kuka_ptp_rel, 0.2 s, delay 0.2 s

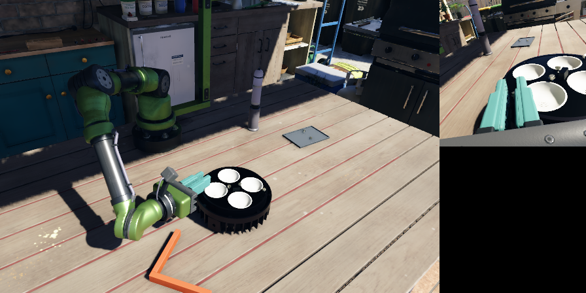R joints 54 67 34 82 -16 123 1, 363 -55 92, -26 96 -10, 97 26 0, 12. Camera 861 -393 590, -66 51 -55, 59 80 4

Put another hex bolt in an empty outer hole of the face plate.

PTP_REL {A1 0.08, A2 -0.41, A3 0.11, A4 0.19, A5 0.06, A6 0.19, A7 0.06}
